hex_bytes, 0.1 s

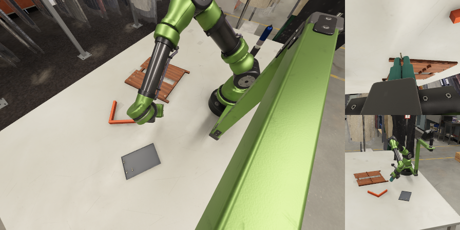R -79 457 276, 3 84 54, -100 0 6, 6. Camera 528, 0 88 48, 100 0 0

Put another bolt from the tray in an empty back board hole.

7637FA86985574C869FF8
